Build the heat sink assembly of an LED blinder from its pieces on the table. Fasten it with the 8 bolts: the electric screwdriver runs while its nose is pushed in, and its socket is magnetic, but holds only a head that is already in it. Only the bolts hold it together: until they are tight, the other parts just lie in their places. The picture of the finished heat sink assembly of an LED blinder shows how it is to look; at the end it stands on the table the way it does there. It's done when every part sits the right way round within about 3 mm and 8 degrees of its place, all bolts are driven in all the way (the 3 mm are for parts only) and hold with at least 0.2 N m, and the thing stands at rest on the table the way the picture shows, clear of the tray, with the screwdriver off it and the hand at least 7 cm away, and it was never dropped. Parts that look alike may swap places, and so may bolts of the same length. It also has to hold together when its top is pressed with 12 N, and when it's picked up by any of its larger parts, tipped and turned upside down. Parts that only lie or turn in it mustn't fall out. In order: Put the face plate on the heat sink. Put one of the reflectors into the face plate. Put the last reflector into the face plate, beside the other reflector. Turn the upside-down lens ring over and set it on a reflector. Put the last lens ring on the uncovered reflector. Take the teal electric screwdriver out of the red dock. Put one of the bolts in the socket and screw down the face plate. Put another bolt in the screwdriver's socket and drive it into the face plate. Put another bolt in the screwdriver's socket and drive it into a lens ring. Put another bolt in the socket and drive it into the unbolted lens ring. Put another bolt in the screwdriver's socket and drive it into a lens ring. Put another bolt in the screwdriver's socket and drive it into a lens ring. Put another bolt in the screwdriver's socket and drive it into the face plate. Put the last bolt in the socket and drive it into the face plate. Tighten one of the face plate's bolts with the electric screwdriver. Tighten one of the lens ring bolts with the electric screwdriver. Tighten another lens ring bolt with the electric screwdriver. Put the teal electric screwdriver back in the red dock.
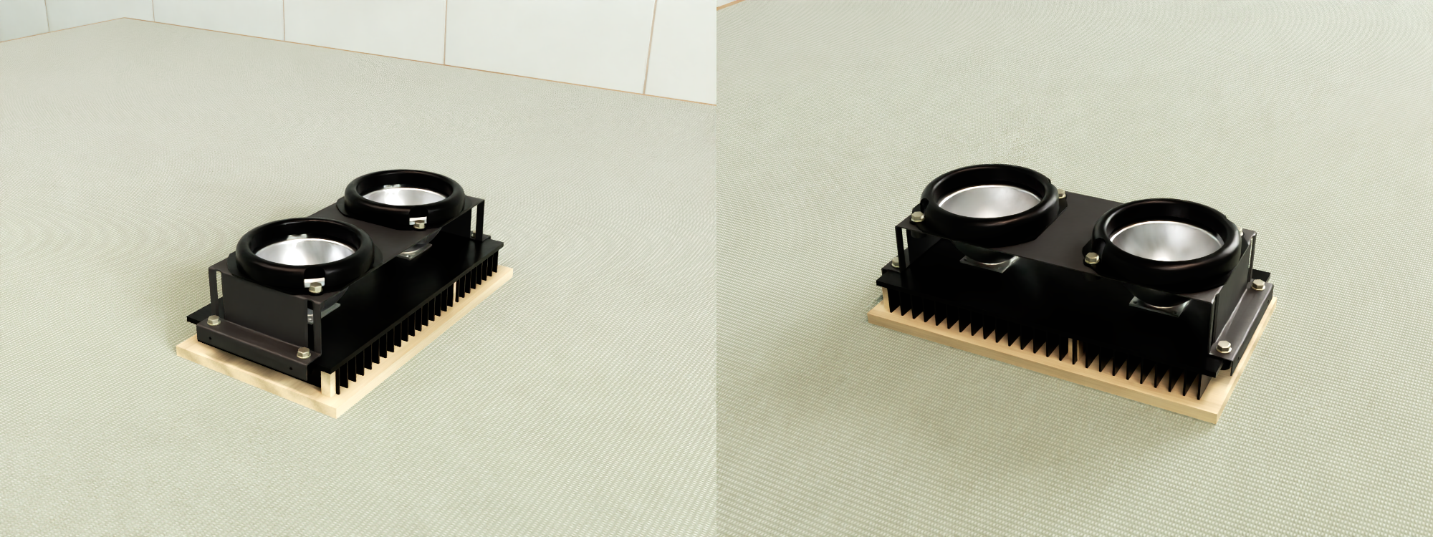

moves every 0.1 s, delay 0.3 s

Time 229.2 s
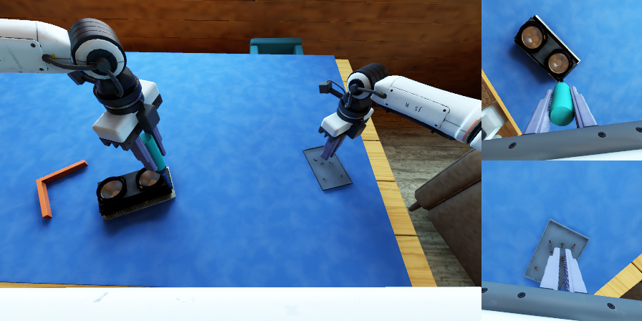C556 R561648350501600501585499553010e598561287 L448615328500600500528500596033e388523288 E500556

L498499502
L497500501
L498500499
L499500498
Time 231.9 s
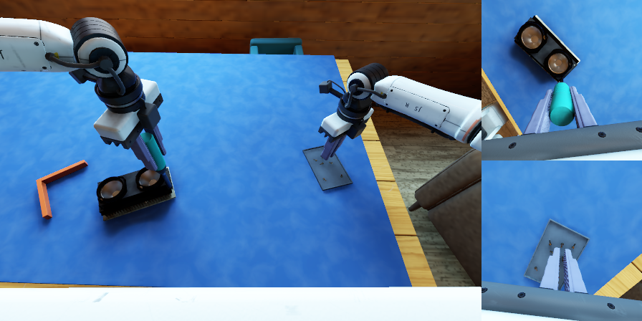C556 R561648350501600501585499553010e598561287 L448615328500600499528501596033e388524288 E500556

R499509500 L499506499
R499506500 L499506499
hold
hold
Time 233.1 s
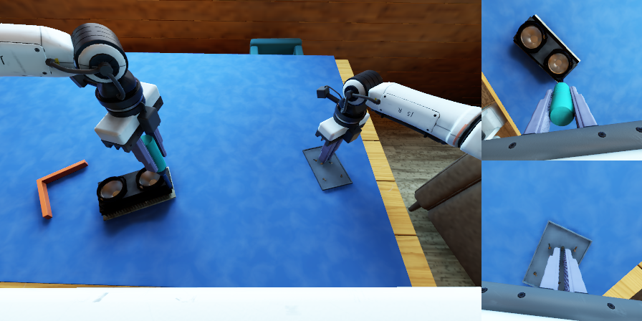C556 R560652351501600501586499551010e596563287 L448616328501600500528500596033e388524288 E500556

L499503499
L499500500
L500499501
L500499501
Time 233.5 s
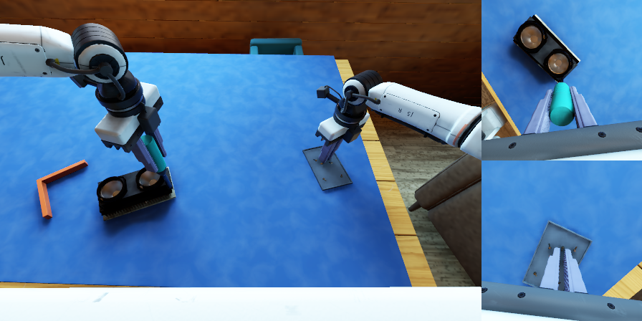C556 R560652351501600501586499551010e596563287 L448617328501600500528500596033e388524288 E500556

hold
hold
hold
hold
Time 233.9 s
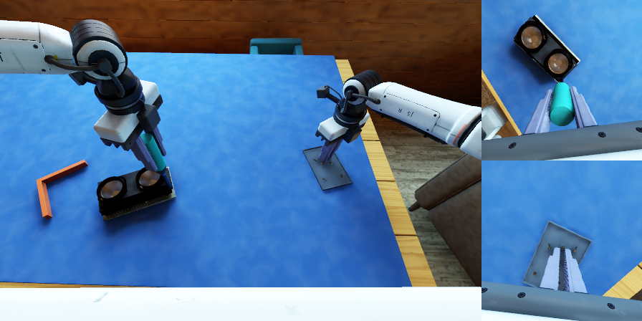C556 R561652351501600501586499551010e596563287 L448616328500600499528500596033e388524288 E500556

L500500500
hold
hold
R500500499500500500491
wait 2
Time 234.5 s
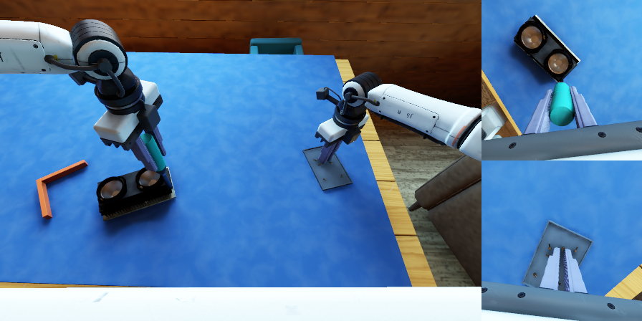C556 R560653350501600501586499551010e596563287 L448616328500600499528501596033e388524288 E500556

hold
hold
hold
hold
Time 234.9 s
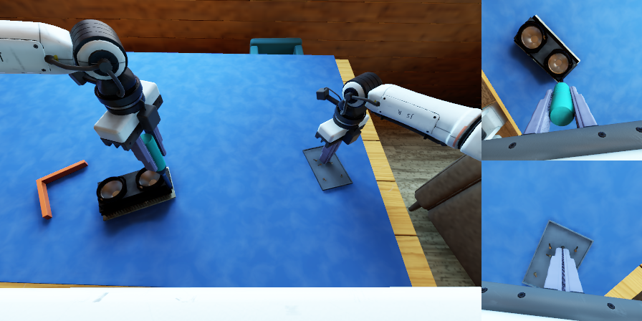C556 R560653350501600501586499551002e596563287 L448616328500600499528501596033e388524288 E500556

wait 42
R500498500
R500492500
R500484500 L501501501500500501500
R498475499500500501500 L503501501499500503500
R492472497501498504500 L506502503498500506500
R479477493503494510500 L509502504497500509500
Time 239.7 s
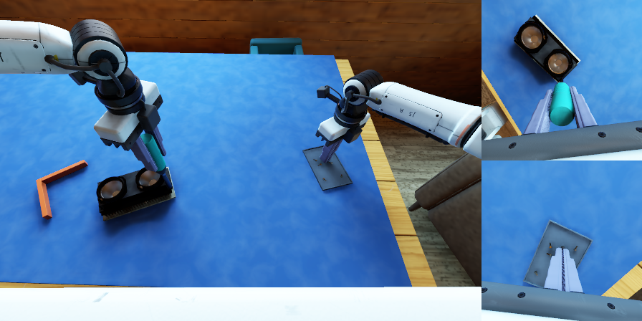C556 R560650350501600501586498551002e596563287 L448616328500600499528501596033e388524288 E500556

R466486487506491516500 L512503505496500512500
R455493484509489520500 L514504505495500514500
R449496483511488522500e519508479 L514505505495500514500
R448497482512488522500 L514506504495500515500
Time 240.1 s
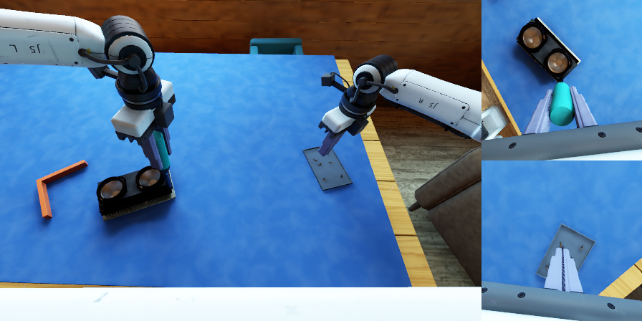C556 R554640348490599505583505556002e602559284 L451616330489599495528508596033e396523293 E500556

R448497482513488522500 L514506504495500514500
R447496482515488522500 L513507504496500513500
R448495482516489521500 L510506503496500511500
R449495483517491521500 L507504502497500508500
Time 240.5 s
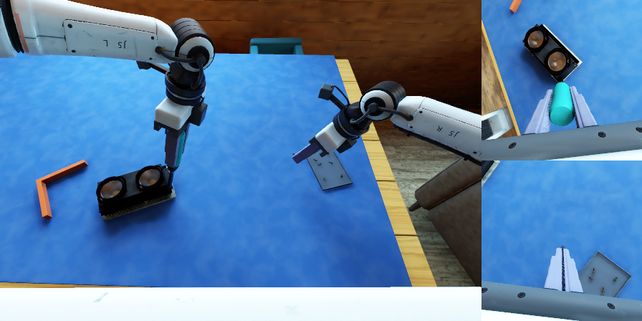C556 R532637340459589517567517572002e610562275 L458617332468594487524522595033e417525302 E500556

R449495483517491521500 L505501502498500505500
R450494482518492521500 L502499500
R453493483518493520500 L501497500
R458493483517495517500 L500495500
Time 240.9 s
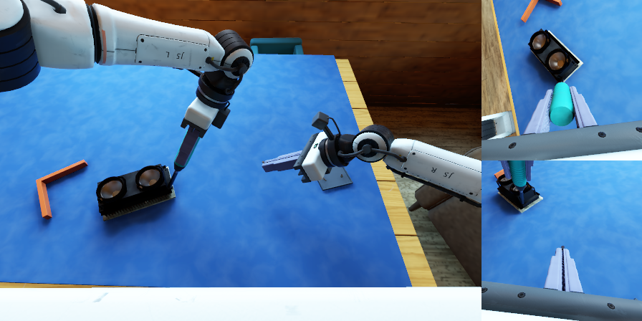C556 R509635332430566528549516586002e612571267 L462619333454587482520530593033e435530305 E500556

R466494486515497514500 L501493500
R477496491511498510500 L503490501
R487498495507499506500 L503488501
L500488500501500498500
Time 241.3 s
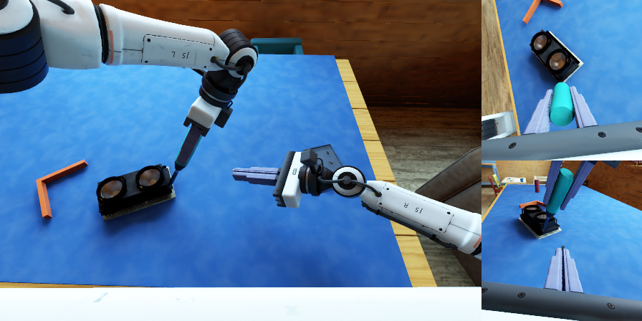C556 R490632325413537534538505592002e606586258 L462618333454587482520530593033e437530305 E500556

R499500499 L496484498502500494500
L492475497504500490500e464474494
L491468496505500487500
L494464496505500485500
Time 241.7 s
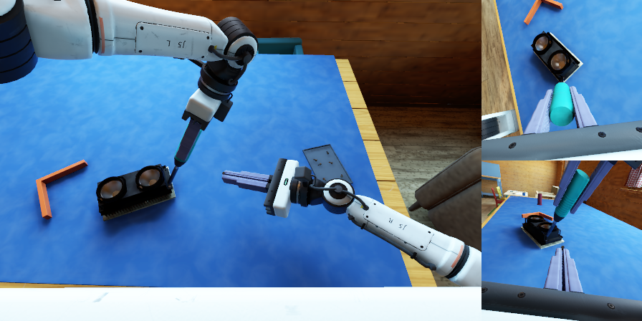C556 R485631323410527536537499593002e599595250 L463613333456588483521529593033e436528305 E500556

L501466496505500485500
L513472494504501487500
L527481493503502489500
L540490492503502490500
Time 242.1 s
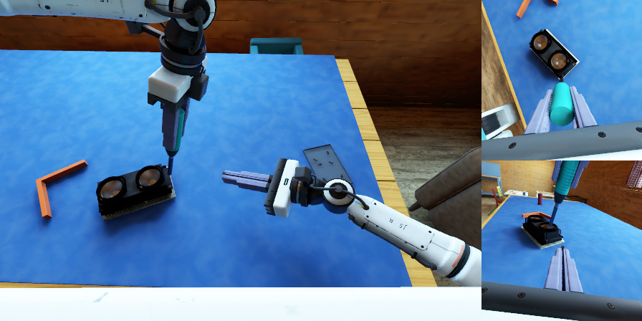C556 R485631323410527536537499593002e599595250 L461598332478597492526514595033e413514299 E500556

L546496492503502492500
L545499493502502493500
L538500495501502494500
L526499496501501495500
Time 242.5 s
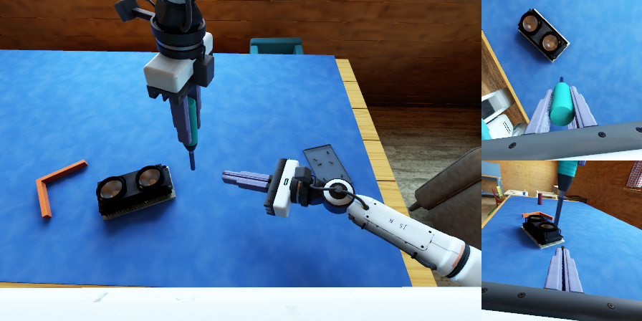C556 R485631323410527536537499593002e599595250 L474593329492600496530506595033e412512298 E500556

L514499497501501497500
hold
L501499500
hold
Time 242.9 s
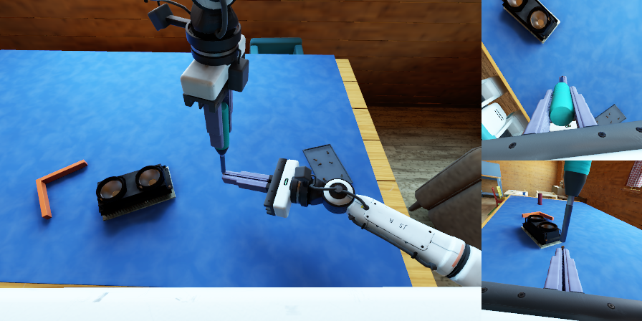C556 R485631323410527536537499593002e599595250 L488593327499600499533502595033e419513300 E500556

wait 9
L499500500
L496503501
L495506502
L496506502
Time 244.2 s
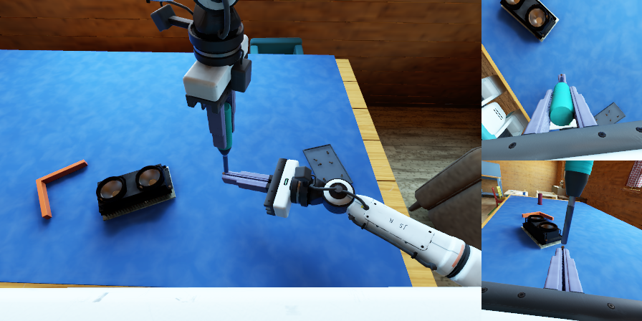C556 R485631323410527536537499593002e599595250 L489593327500600499533501594033e419513300 E500556

L497504501
L499502500
L500501500
L500501500
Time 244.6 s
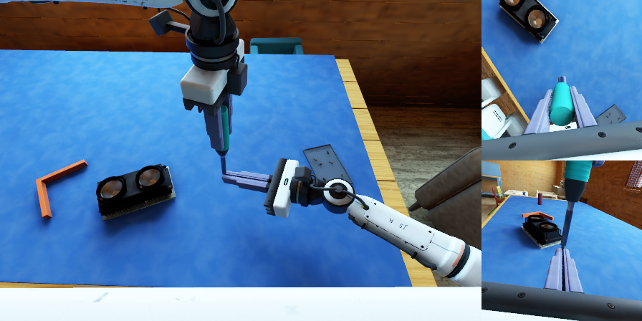C556 R485631323410527536537499593002e599595250 L487595327500600499533501594033e418515300 E500556

L500500500500508500500
L500500499500524500500
L500500499501536500500
L500500499500539500500e498502500
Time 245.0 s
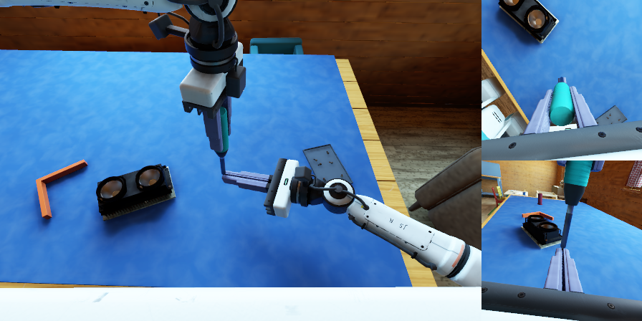C556 R485631323410527536537499593002e599595250 L487596327500600499533501594033e418515300 E500556

L500500500500539500500
L500500500500539500500
L500500500500539499500
L500500499500539499500
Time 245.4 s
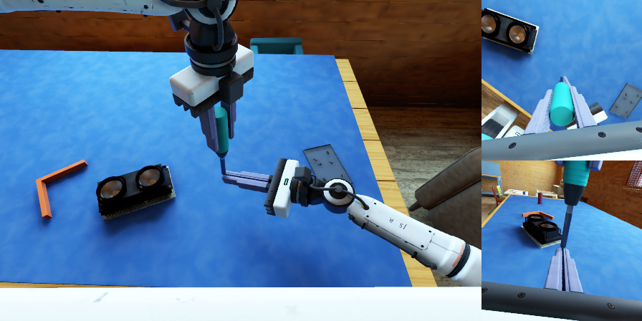C556 R485631323411527535537499593002e599595250 L488596327500600499572501569033e417517301 E500556

L501500499500539500500
L501500499500539500500
L501500499500539499500
L500499499500539499500
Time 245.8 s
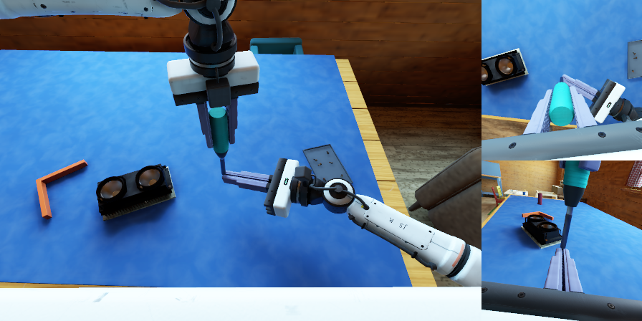C556 R485631323411527536537499593002e599595250 L489597326499600499600501509033e417519301 E500556

L500499500500540499500e498502500
L500500500499540499500
L500501499499530499500
L500500499500514499500
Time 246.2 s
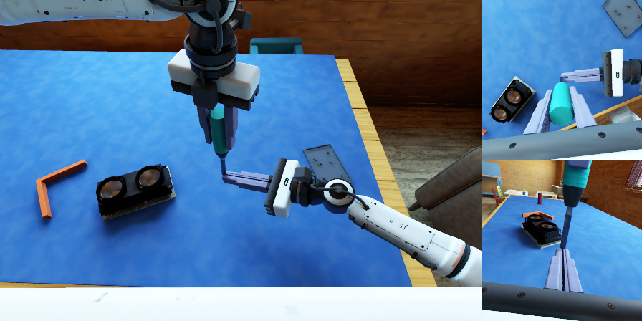C556 R485631323411527536537499593002e599595250 L489597324498600500587501452033e416521301 E500556

hold
hold
hold
hold
